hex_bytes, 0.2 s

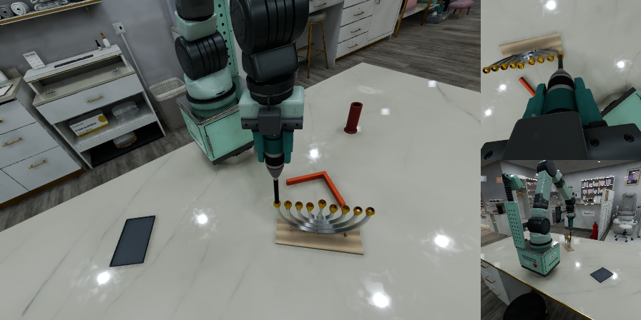R 23 279 305, 0 100 0, -98 0 21, 37. Camera 1330, -10 68 72, 99 15 0

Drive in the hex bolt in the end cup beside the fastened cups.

7FF800829800800800C72
